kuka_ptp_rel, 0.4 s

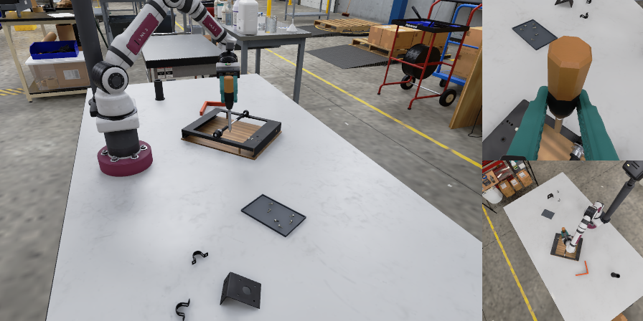R joints -23 40 92 -75 109 -69, 356 -18 195, -22 -79 -57, -96 28 -2, 30. Camera 53 -998 575, 29 81 -52, 94 -33 1

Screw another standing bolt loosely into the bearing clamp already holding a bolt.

PTP_REL {A1 1.40, A2 2.13, A3 -3.34, A4 3.05, A5 8.42, A6 0.29}
GRIP(0.4)
